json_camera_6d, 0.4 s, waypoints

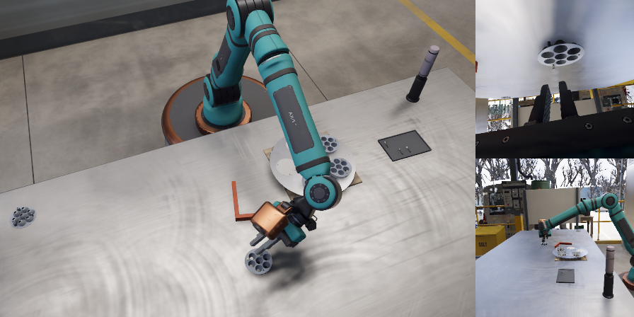R 52 230 1069, -72 65 25, 48 73 -49, 15. Base. Camera 1046, 0 -63 -78
{"arm": {"position": [0.052, 0.230, 1.069], "rotation": [0.505, 0.232, 0.831, 0.480, 0.725, -0.494], "gripper": 0.015}, "base": [0.000, 0.000, 0.000]}

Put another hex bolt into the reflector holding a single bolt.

{"arm": {"position": [0.106, 0.196, 1.084], "rotation": [0.362, -0.043, 0.931, 0.824, 0.481, -0.299], "gripper": 0.015}, "base": [0.000, 0.000, 0.000]}
